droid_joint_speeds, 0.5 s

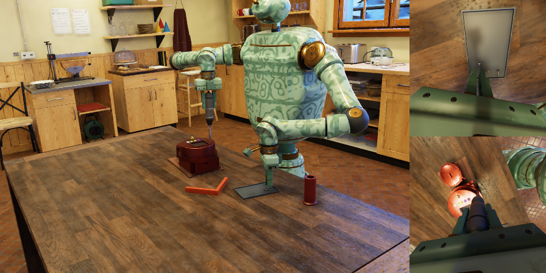R joints 91 40 -83 132 127 -117 61, 342 -132 269, 3 1 -100, -94 35 -2, 36. L joints 27 51 -49 115 81 -106 -128, 357 267 37, 0 0 -100, -51 -86 0, 6. Torso joints 350. Base. Camera 1244 1215 615, -52 -80 -29, -83 56 -6

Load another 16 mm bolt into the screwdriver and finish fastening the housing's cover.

[-0.04, 0.00, -0.01, -0.01, -0.05, 0.01, -0.02, 0.77, 0.00, 0.00, 0.00, 0.00, 0.00, 0.00, 0.00, 0.93, 0.000, 0.000, 0.000, 0.000]
